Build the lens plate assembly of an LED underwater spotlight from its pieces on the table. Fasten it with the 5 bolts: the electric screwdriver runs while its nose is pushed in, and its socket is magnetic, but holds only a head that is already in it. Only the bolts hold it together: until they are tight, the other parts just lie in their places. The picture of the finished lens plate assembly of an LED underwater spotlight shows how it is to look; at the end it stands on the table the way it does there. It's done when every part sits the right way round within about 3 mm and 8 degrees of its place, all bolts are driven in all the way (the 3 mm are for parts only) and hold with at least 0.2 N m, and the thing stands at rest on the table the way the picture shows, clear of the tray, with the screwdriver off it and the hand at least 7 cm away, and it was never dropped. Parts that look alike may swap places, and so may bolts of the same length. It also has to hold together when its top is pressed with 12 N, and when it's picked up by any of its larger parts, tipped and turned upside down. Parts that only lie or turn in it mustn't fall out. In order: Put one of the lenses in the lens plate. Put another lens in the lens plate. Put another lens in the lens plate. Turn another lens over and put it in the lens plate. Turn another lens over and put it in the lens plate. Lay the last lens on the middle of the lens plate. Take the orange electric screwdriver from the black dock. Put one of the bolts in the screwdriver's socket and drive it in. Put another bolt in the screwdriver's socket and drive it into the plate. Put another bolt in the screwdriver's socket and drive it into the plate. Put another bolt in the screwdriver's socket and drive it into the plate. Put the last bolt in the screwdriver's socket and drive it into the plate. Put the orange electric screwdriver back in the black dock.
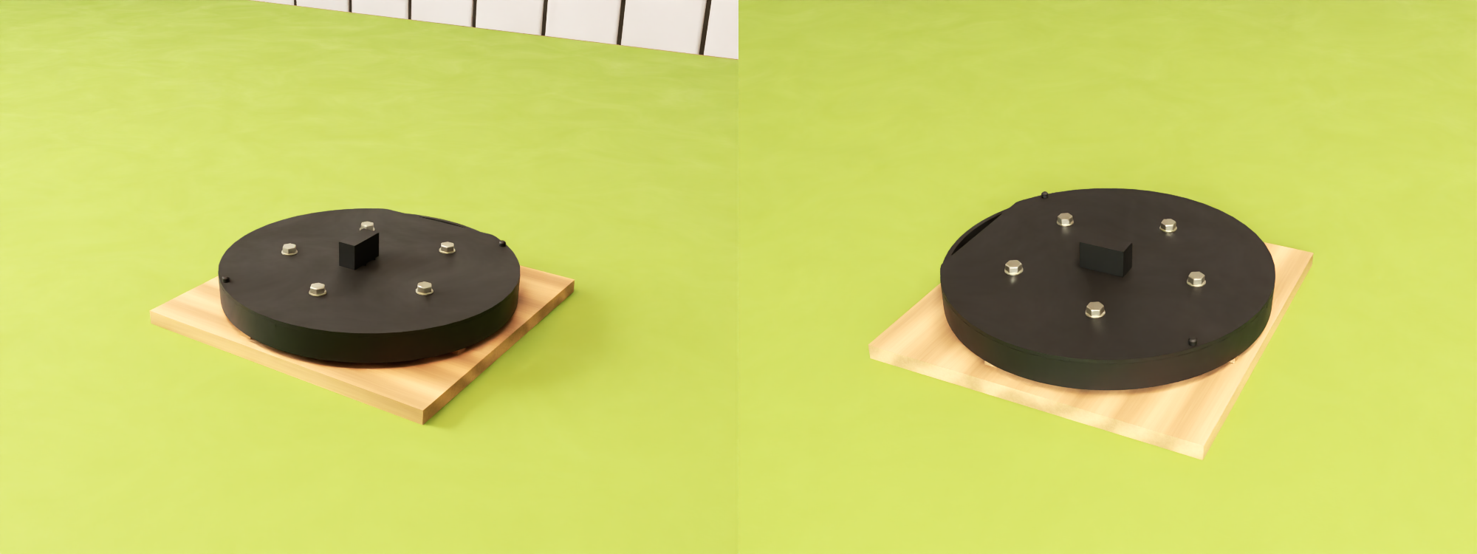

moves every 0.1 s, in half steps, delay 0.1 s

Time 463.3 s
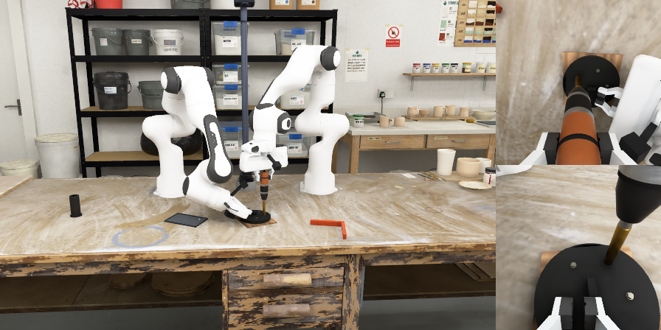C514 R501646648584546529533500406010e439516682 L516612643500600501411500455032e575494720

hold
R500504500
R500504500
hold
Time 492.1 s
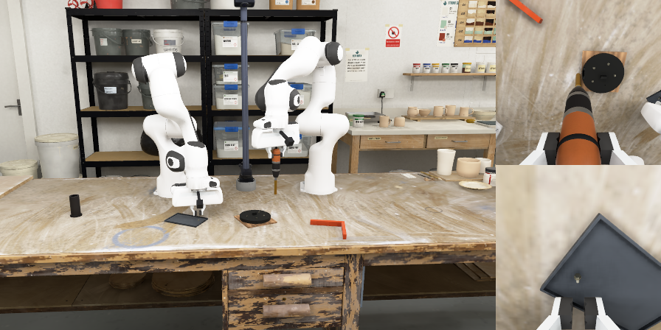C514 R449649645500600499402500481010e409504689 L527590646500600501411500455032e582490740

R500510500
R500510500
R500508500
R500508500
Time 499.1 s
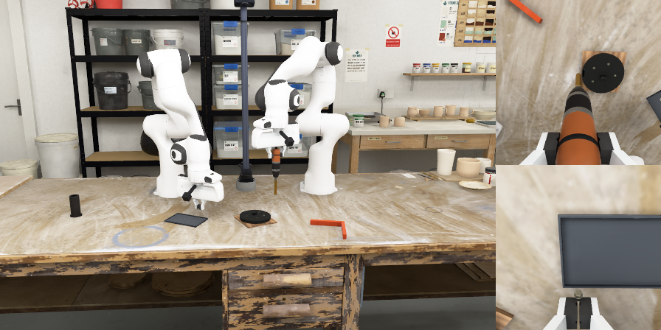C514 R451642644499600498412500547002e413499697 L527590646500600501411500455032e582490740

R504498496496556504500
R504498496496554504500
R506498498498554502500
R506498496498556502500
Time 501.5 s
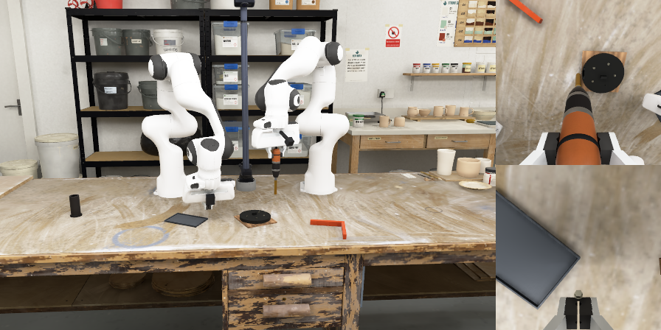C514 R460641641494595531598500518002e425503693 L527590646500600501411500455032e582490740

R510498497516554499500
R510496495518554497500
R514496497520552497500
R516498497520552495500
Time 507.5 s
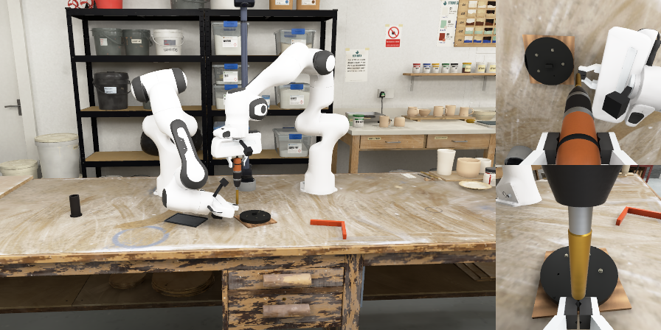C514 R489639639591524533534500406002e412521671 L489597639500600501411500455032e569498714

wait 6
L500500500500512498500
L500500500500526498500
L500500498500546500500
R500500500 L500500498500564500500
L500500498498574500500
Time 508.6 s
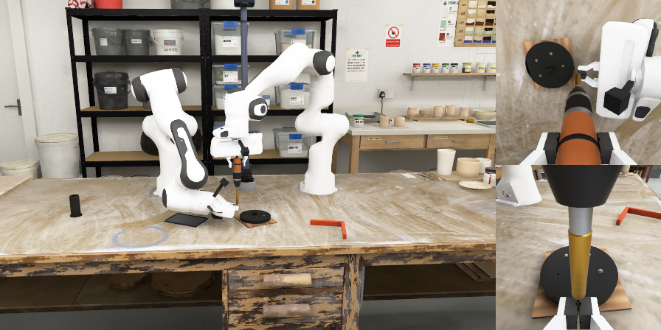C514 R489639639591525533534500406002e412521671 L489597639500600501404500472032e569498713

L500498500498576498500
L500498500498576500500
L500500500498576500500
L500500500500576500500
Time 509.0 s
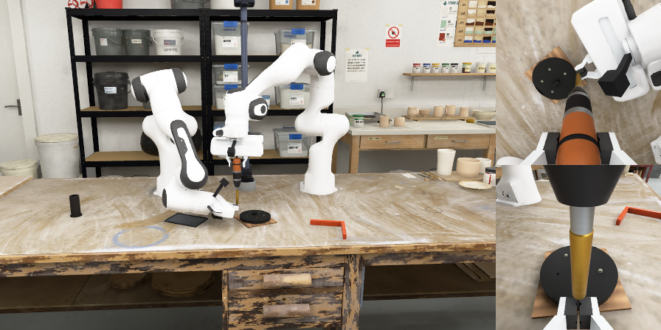C514 R489639639591525533534500406002e412521671 L489597638501600501404500527032e570498712

L500502500500576500500
L500502500500572498500
L500502500500566498500
L500502502500550500500
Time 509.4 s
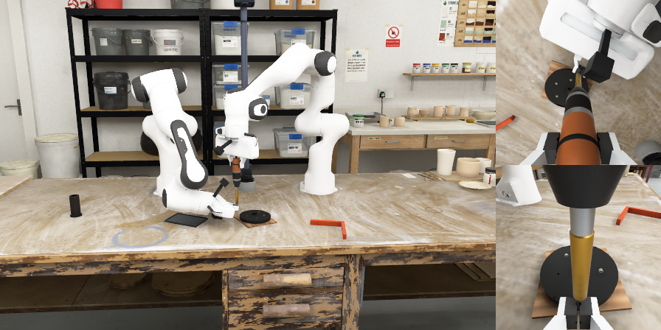C514 R489639639591525533534500406001e412521671 L489597638501600500433500574032e570498712

L500502502498532500500
L500502502500516500500
R500498500
hold
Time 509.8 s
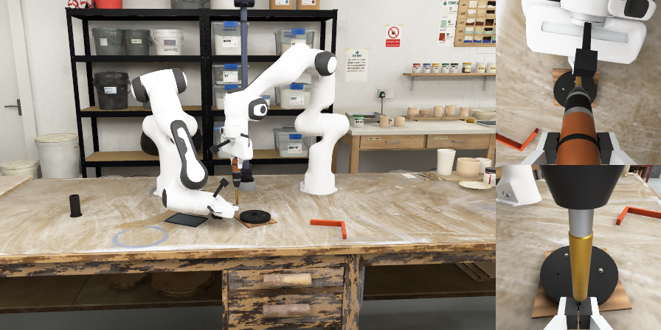C514 R489639639591525533534500406001e412521671 L488598639501600500455501589032e570498712

hold
hold
hold
hold
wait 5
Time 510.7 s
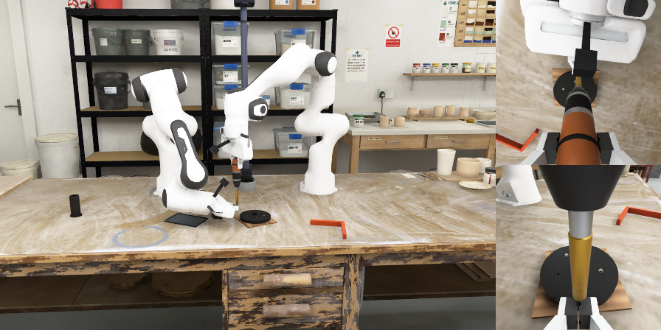C514 R489639639591525533534500406001e412521671 L488598639501600500455500589032e570499711

hold
hold
hold
hold
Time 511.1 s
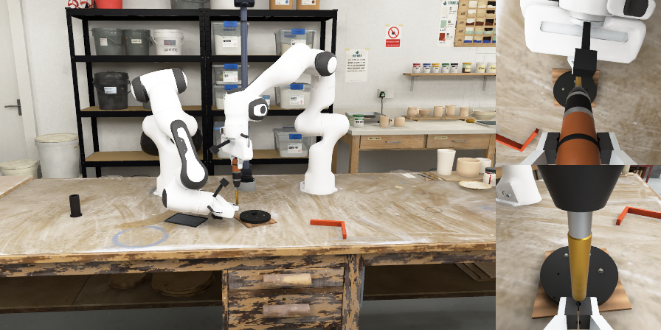C514 R489639639591525533534500406001e412521671 L488598639501600500455500589032e570499711

hold
hold
hold
hold
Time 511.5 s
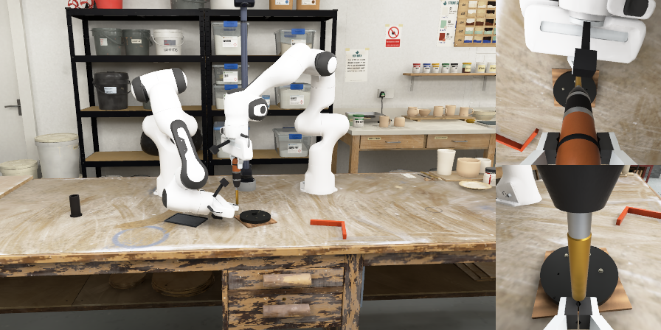C514 R489639639591525533534500406001e412521671 L488598639501600500455500589032e570499711

hold
hold
hold
hold
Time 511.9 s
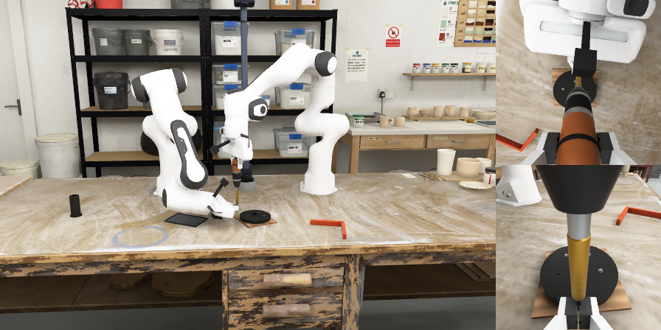C514 R489639639591525533534500406001e412521671 L488598639501600500455500589032e570499711

hold
hold
hold
hold
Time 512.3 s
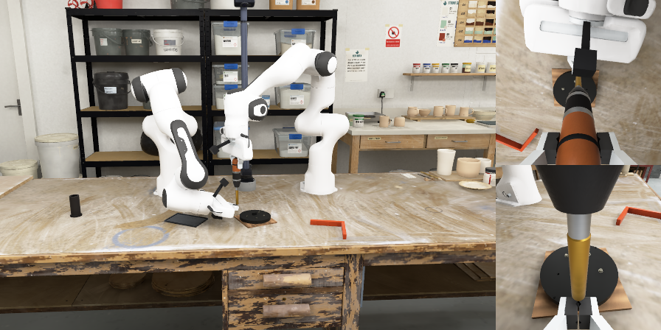C514 R489639639591525533534500406001e412521671 L488598639501600500455500589032e570499711

hold
hold
hold
hold
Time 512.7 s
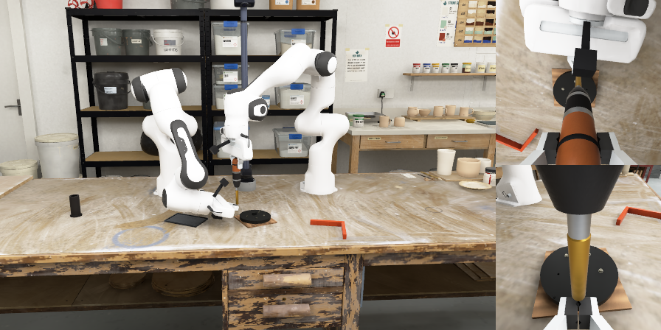C514 R489639639591525533534500406001e412521671 L488598639501600500455500589032e570499711

hold
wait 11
L500498500
L500496500
L500494502498494500500
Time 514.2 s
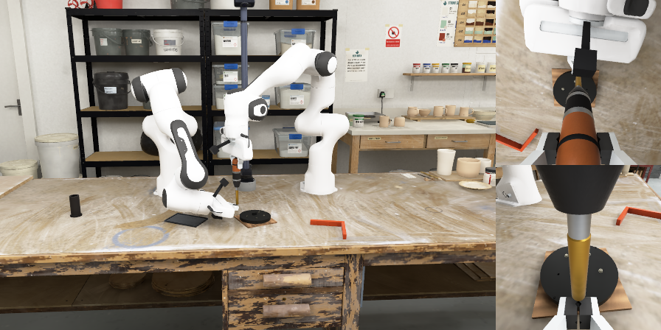C514 R489639639591524533534500406002e412521671 L488598639501600500455500589032e570499711

L500496502498482500500
L500498502500464500500
L500500500500444500500
L500498500500430500500
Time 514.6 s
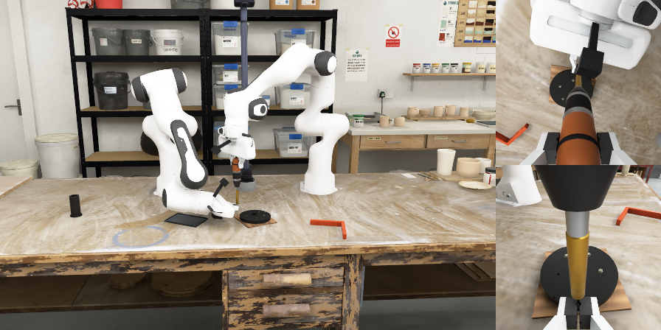C514 R489639639591524533534500406002e412521671 L489598639501600500439501579032e570498712

L500498502500426500500
L500498500500426500500
L500498500500426500500
L500498500500424500500
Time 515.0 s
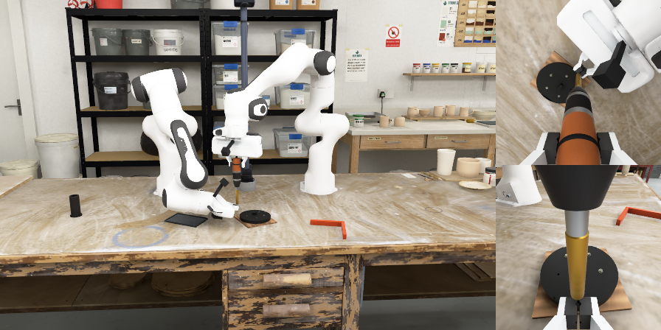C514 R489639639591524533534500406002e412521671 L489598639501600500407501536032e570498713

L500498502500424500500
L500500502500426500500
L502500500500432500500
L502502498500442500500
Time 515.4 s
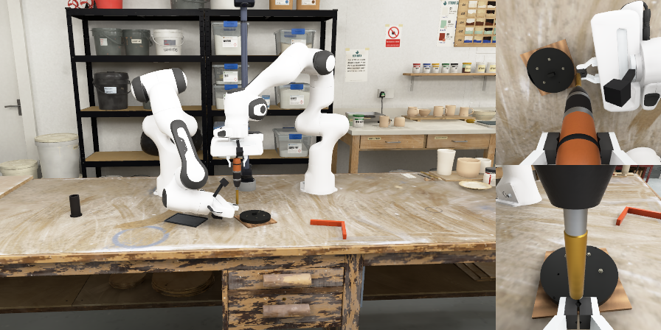C514 R489639639591524533534500406002e412521671 L489598639500600500402500481032e569498714

L502502500500460500500
L500502500500476500500
hold
hold
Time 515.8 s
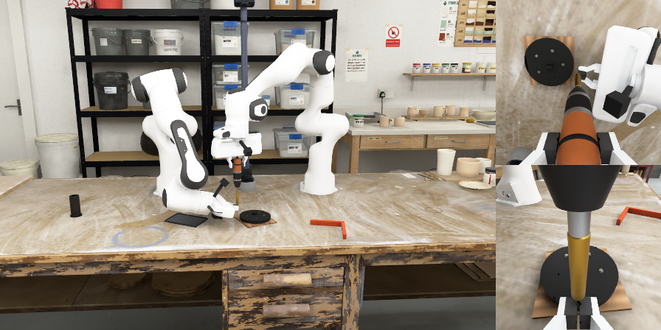C514 R489639639591525533534500406002e412521671 L489598639500600500410500456032e569498714

hold
L502500500502500500500
hold
hold
hold
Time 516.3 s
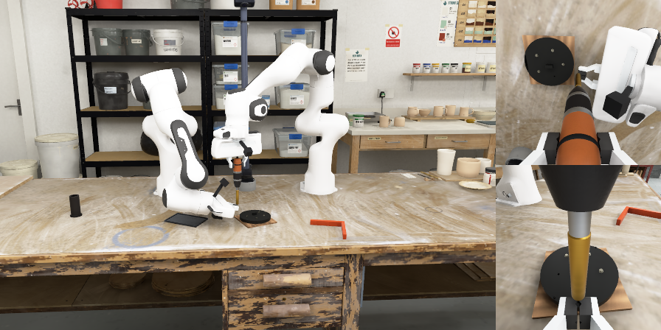C514 R489639639591525533534500406002e412521671 L489598639500600501410500456032e569498714

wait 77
L500498502
L500492502
L502486502
L506482500
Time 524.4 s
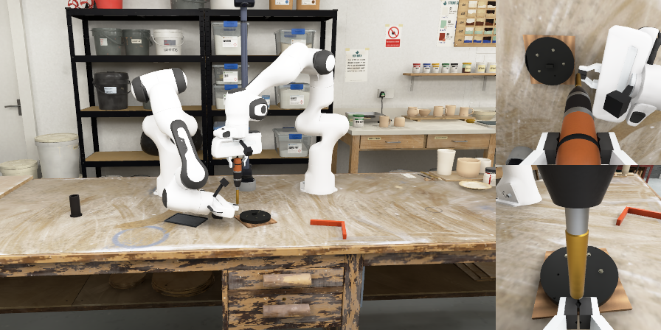C514 R489639639591524533534500406002e412521671 L489597640500600501410500456032e569498714

L510484501
L514490503500498500500
L514498505
hold
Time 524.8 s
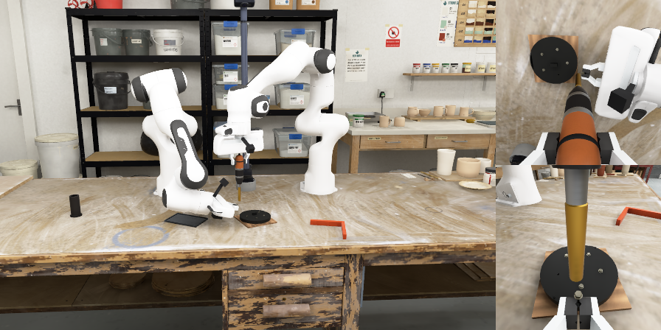C514 R489639639591524533534500406002e412521671 L492595640500600501411501455032e570497716

hold
hold
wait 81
R500496500500502496500 L500492500
R500492500503502492500 L500486500
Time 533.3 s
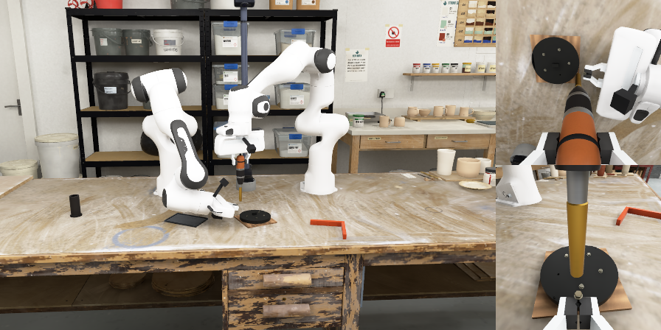C514 R489639639591524533534500406002e412521671 L492595640500600501411501455032e570496717

R500484500505500486500 L500480498
R502478502507498480500 L500480500
R502480500507500482500 L500480498
R502486500505500486500 L500482498
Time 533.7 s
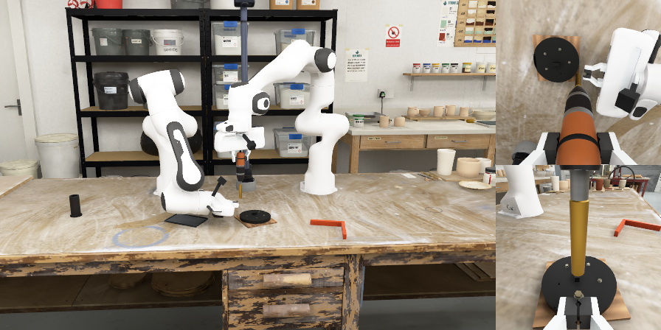C514 R489635639593514533534500406002e410522670 L492592640500600501411501455032e571496718

R502490500503500492500
hold
L500498500
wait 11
L496500500
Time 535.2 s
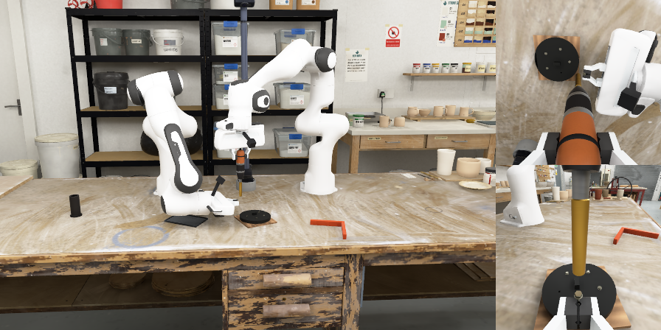C514 R489634639594509533533500406002e408523669 L492590640500600501411501455032e571496719

L490502497
L484504495
L484506493
L488506495
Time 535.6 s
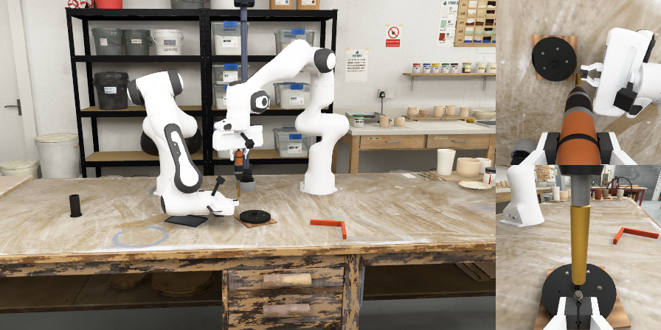C514 R489634639594509533533500406002e408523669 L490591639500600501411501455032e570496717

L494506498
hold
hold
hold
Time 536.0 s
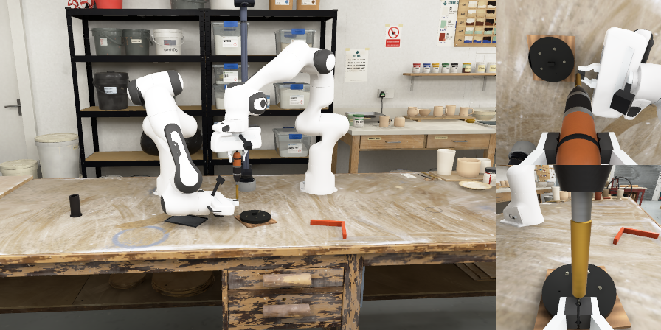C514 R489634639594509533533500406002e408523669 L489592639500600501411501455032e569497715

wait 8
L500500500
L500502502
hold
L500502502
hold
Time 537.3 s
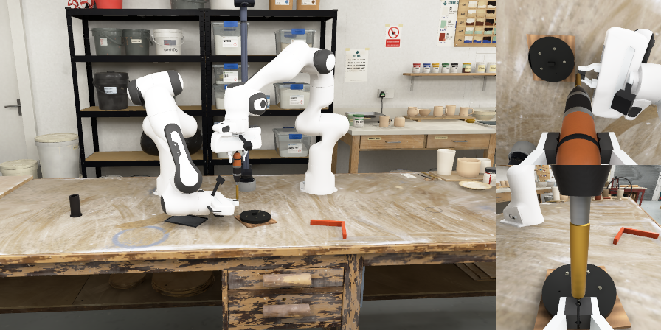C514 R489634639594509533533500406002e408523669 L489593639500600501411501455032e569497716

L500502500
hold
hold
L500500500
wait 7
L500500500500504500500
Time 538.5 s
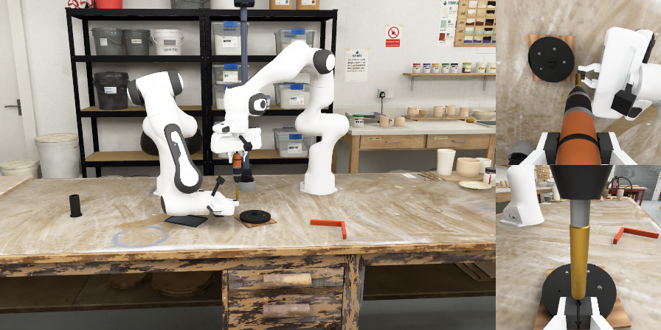C514 R489634639594509533533500406002e408523669 L489593639500600501411501455032e569497715

L500500500500518500500
L498500500500536500500
L498500500500556500500
L498500500500570502500
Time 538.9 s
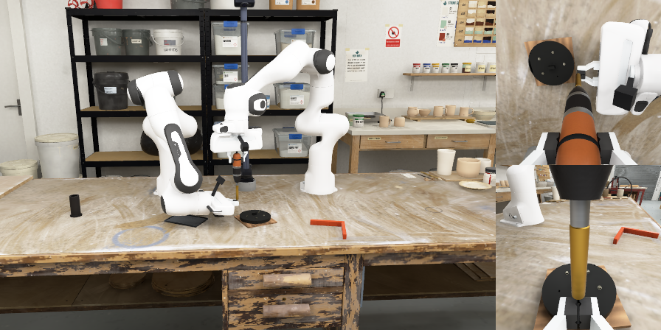C514 R489634639594509533534500406002e408523669 L489593639501600501404501473032e569497715

R498498498 L500500500500576502500
L500498500500576502500
R500500500 L498498502500576500500
L500498500500576500500
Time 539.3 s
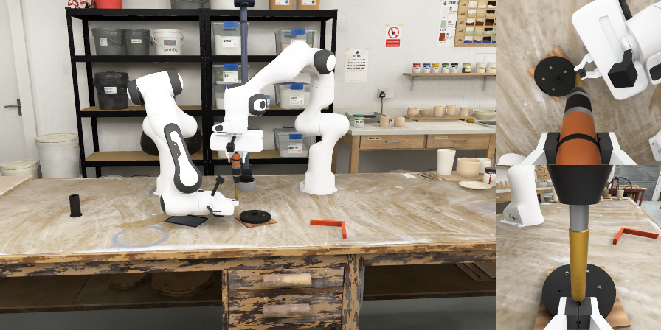C514 R489634639594509533533500406001e408523669 L489593639501600500404500528032e570497715

L498498502500576500500
L498498500500574500500
L500498500500568500500
L500498500500556502500
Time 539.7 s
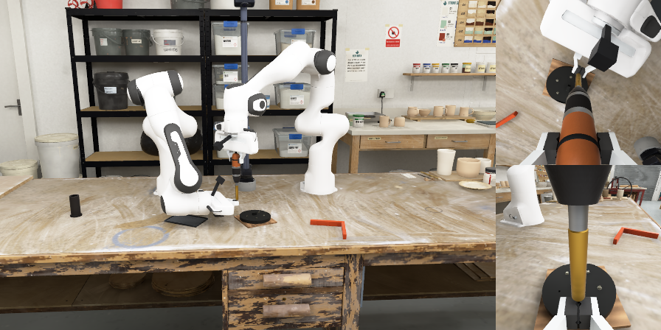C514 R489634639594509533533500406002e408523669 L488593639501600500433501574032e570497714

L500500500500540502500
L500500502500522500500
L500500502500510500500
hold
